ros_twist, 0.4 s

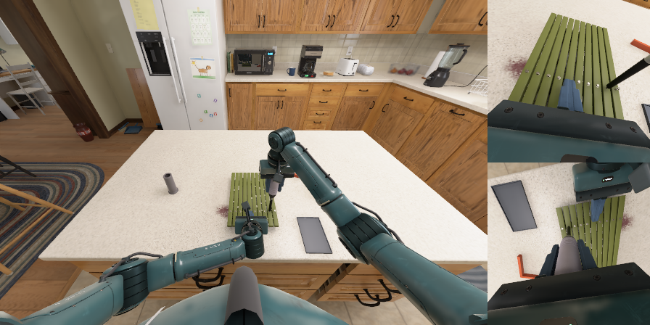R 522 -109 183, 0 0 -100, -6 100 0, 34. L 500 -26 50, 83 0 -56, 0 -100 0, 0. Base. Head 0 39. Camera 114 0 634, 78 0 -63, 0 -100 0

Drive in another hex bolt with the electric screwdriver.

right_twist: {linear: {x: 0.000, y: 0.000, z: -0.008}, angular: {x: 0.00, y: 0.01, z: 0.67}}
right_gripper: {position: 0.000}
left_twist: {linear: {x: 0.000, y: 0.000, z: 0.000}, angular: {x: 0.00, y: 0.00, z: 0.00}}
left_gripper: {position: 0.000}
cmd_vel: {linear: {x: 0.000, y: 0.000}, angular: {z: 0.000}}
head: {pan: 0.00, tilt: 0.00}
